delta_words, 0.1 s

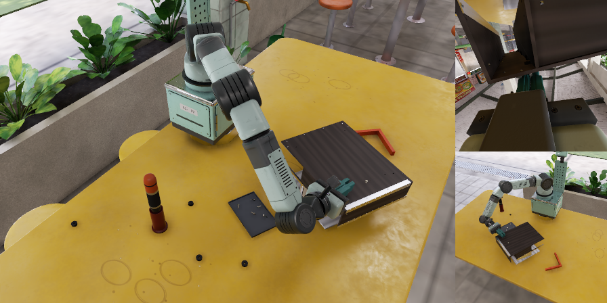R 328 745 665, 75 18 64, -65 0 76, 6. Camera 911, 0 68 73, 100 0 0

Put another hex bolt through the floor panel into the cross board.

R down 2 tipaway 0 close 6
